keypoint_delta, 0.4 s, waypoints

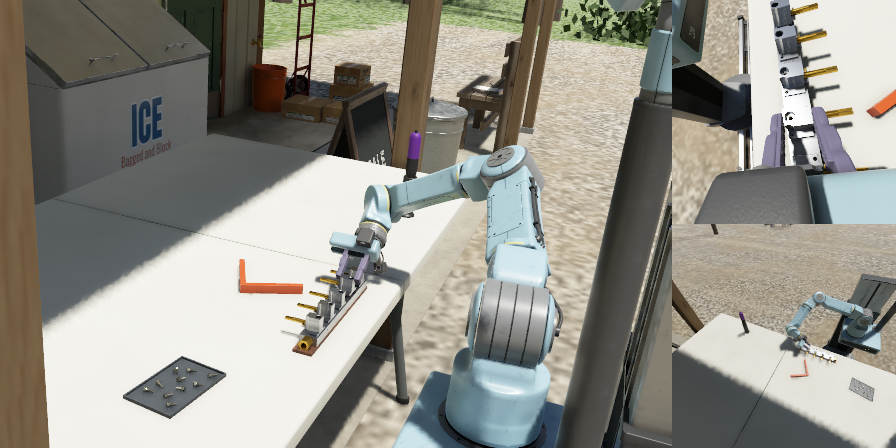R 97 656 1416, -28 57 -77, -94 0 35, 28. Base. Camera 720, 3 36 93, 100 -9 0

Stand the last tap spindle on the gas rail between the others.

R500504500474500510526500491 B500500500
